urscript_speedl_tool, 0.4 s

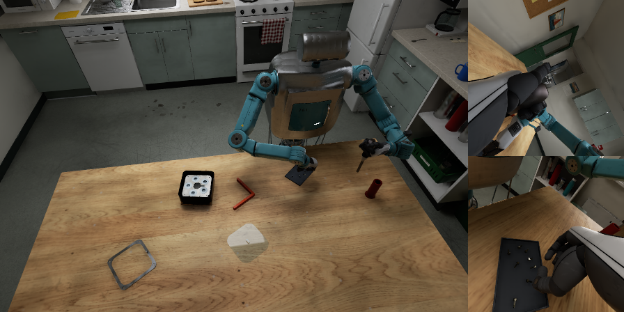R 334 1090 867, -10 98 17, 97 6 22, 7, tips 18 30 107, 18 62 108, 7 43 74. L 498 805 810, -79 -32 52, 58 -12 81, 0, tips 65 -96 78, 20 -30 72, 5 -30 63. Base. Camera 1902, -2 75 67, 100 3 0

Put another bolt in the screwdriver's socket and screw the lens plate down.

speedl(in_tool([0.014, 0.061, 0.052, 0.08, 0.03, -0.36]), a=5) # right
rq_move(255) # right
set_thumb([0.001, 0.015, -0.005]) # right
set_index([0.001, -0.009, -0.003]) # right
set_middle([0.000, 0.000, -0.008]) # right
speedl(in_tool([0.000, 0.000, 0.000, 0.00, 0.00, 0.00]), a=5) # left
rq_move(255) # left
set_thumb([0.000, 0.000, 0.000]) # left
set_index([0.000, 0.000, 0.000]) # left
set_middle([0.000, 0.000, 0.000]) # left
set_base([0.000, 0.000, 0.000])
